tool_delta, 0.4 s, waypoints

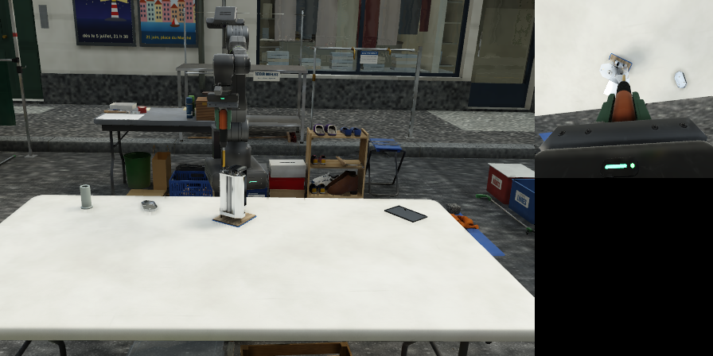R -156 378 1783, 0 100 1, -100 0 2, 30. Base. Camera 1518, 1 31 95, 100 -2 0

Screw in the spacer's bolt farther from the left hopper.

R500501501500501500471 B500500500
